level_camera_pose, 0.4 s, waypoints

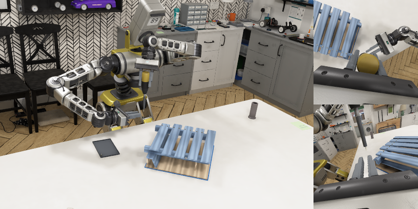R -43 790 1551, 83 9 55, 55 0 -83, 12. L -12 627 1559, -6 90 -43, -99 1 15, 36. Base. Camera 944, 3 42 90, 100 -7 0
R489697638583509555555500417012 L497657640494590457401501515036 B500500500

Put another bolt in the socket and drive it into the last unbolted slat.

R478701628578537551547521414012 L517657636502590456400501497026
